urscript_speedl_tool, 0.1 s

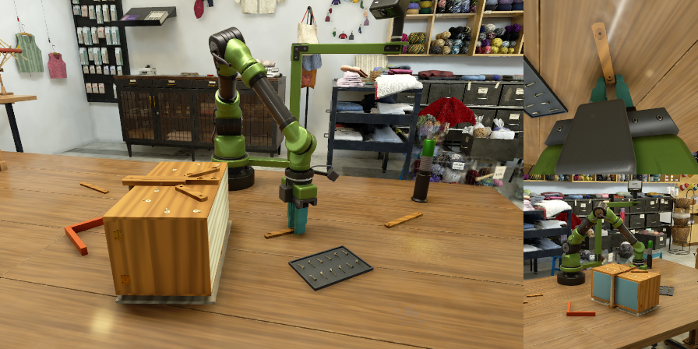R 92 387 718, 0 100 -1, -41 0 91, 21. Camera 400, 0 33 95, 100 -1 0

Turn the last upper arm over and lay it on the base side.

speedl(in_tool([0.000, 0.000, 0.000, 0.00, 0.00, 0.00]), a=5)
rq_move(177)
